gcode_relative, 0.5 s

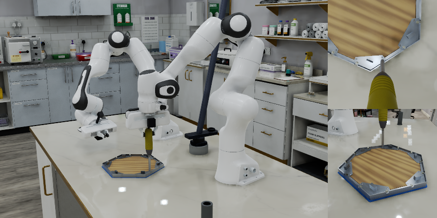R 434 -233 100, -20 94 -26, 98 21 0, 9. L 356 138 196, -1 -6 -100, -100 9 0, 34. Camera 1062 1658 707, -45 -86 -23, -89 46 -2

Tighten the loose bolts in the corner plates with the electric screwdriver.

T1 G91 G1 X0.0 Y0.0 Z0.0 A0.0 B0.0 C0.0 S9.7
T2 G91 G1 X-1.2 Y-0.4 Z1.2 A0.0 B0.0 C0.0 S27.1
